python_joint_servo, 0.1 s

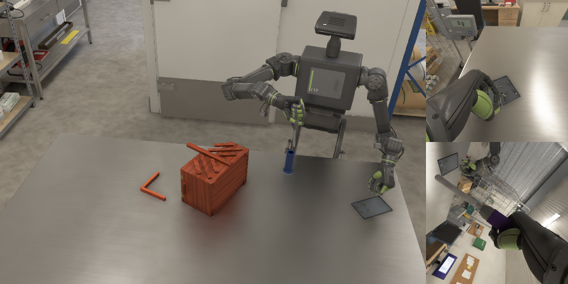R joints 75 41 -53 95 -66 39 63, 585 -42 1162, 84 53 -12, -53 85 -1, 0, tips 35 64 103, 20 37 69, 5 35 69, -9 32 64, -21 38 54. L joints 7 21 10 116 27 -79 48, 492 292 821, 25 -50 -83, -83 -55 8, 0, tips 18 -41 106, 19 -54 107, 6 -45 63, -10 -43 56, -22 -41 51. Torso joints 367. Base. Camera 1996 96 2090, -76 -27 -60, -34 94 1
right.servo_j([1.312, 0.707, -0.929, 1.655, -1.145, 0.677, 1.101])
right.gripper.move(0.000)
right.move_thumb(0.035, 0.064, 0.103)
right.move_index(0.020, 0.037, 0.069)
right.move_middle(0.005, 0.035, 0.069)
right.move_ring(-0.009, 0.032, 0.064)
right.move_little(-0.021, 0.038, 0.054)
left.servo_j([0.117, 0.373, 0.173, 2.018, 0.475, -1.383, 0.835])
left.gripper.move(0.000)
left.move_thumb(0.018, -0.041, 0.106)
left.move_index(0.019, -0.054, 0.107)
left.move_middle(0.006, -0.045, 0.063)
left.move_ring(-0.010, -0.043, 0.056)
left.move_little(-0.022, -0.041, 0.051)
torso.move(0.367)
base.move(0.000, 0.000, 0.000)

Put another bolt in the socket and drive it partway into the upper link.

right.servo_j([1.341, 0.640, -0.983, 1.666, -1.199, 0.621, 1.178])
right.move_thumb(0.034, 0.066, 0.102)
right.move_index(0.021, 0.045, 0.058)
right.move_middle(0.005, 0.043, 0.060)
right.move_ring(-0.010, 0.043, 0.053)
right.move_little(-0.021, 0.039, 0.054)
left.servo_j([0.119, 0.410, 0.206, 1.964, 0.718, -1.327, 0.684])
left.move_thumb(0.020, -0.052, 0.098)
left.move_index(0.021, -0.043, 0.101)
left.move_little(-0.021, -0.041, 0.052)
